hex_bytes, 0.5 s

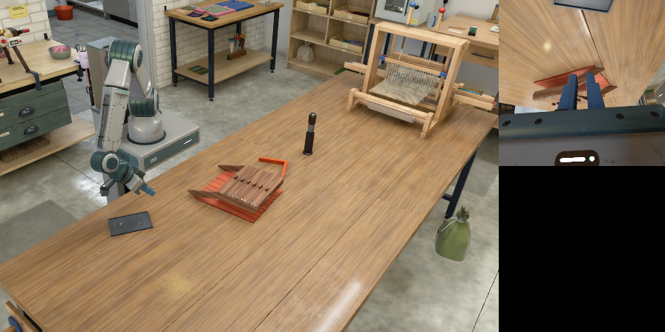R -311 967 1270, 51 77 37, -59 1 80, 12. Base. Camera 1863, 2 55 83, 100 -4 0

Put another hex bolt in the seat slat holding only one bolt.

B888997E5A87567A6DE42800800800
